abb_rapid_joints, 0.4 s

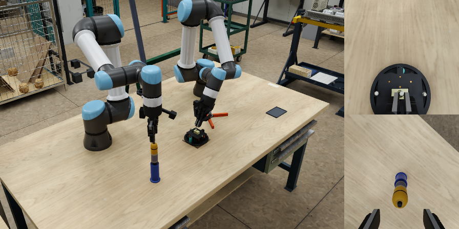R joints -14 -11 112 102 90 -54, 488 -387 260, 0 1 -100, 64 -76 -1, 59. L joints 26 10 126 148 65 -62, 401 -6 109, -2 -47 -88, -100 1 1, 6. Camera 1393 -1133 1067, -62 59 -52, 69 73 0
T_ROB_R: MoveAbsJ [-13.9,-10.5,112.5,101.9,90.1,-54.0], vmax, fine, tool0;
T_ROB_R: g_MoveTo 58.7;
T_ROB_L: MoveAbsJ [25.5,10.1,125.9,148.3,64.6,-62.2], vmax, fine, tool0;
T_ROB_L: g_MoveTo 6.0;

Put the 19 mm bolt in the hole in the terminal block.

T_ROB_R: MoveAbsJ [-13.8,-10.4,112.3,101.9,90.1,-53.9], vmax, fine, tool0;
T_ROB_L: MoveAbsJ [25.4,10.7,126.1,149.3,64.6,-62.3], vmax, fine, tool0;
T_ROB_L: g_MoveTo 0.5;
